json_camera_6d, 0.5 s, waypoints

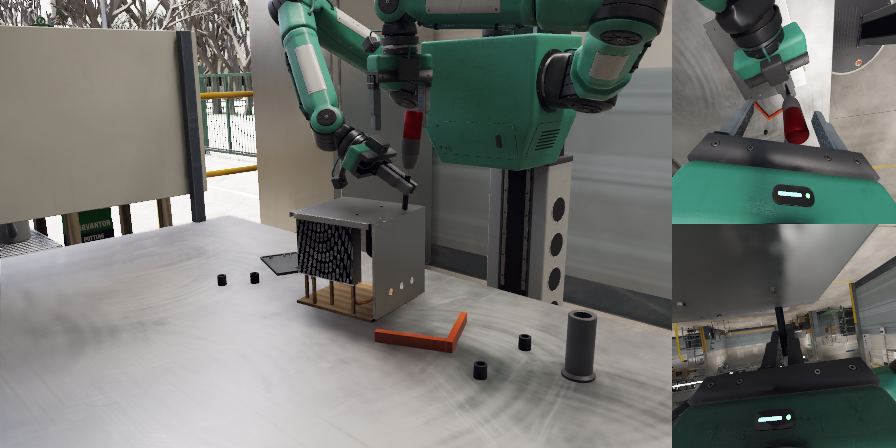R 136 -70 1144, 72 58 -37, 57 -19 80, 10. L 118 -188 1117, 3 97 25, 92 -12 36, 86. Camera 438, -3 -97 -24
{"right": {"position": [0.136, -0.070, 1.144], "rotation": [-0.394, 0.788, 0.474, 0.571, -0.194, 0.798], "gripper": 0.010}, "left": {"position": [0.118, -0.188, 1.117], "rotation": [-0.380, -0.217, 0.899, 0.925, -0.117, 0.362], "gripper": 0.086}}

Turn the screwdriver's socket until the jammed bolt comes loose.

{"right": {"position": [0.136, -0.071, 1.144], "rotation": [-0.466, 0.830, 0.307, 0.246, -0.211, 0.946], "gripper": 0.000}, "left": {"position": [0.118, -0.188, 1.118], "rotation": [-0.380, -0.217, 0.899, 0.925, -0.117, 0.362], "gripper": 0.086}}
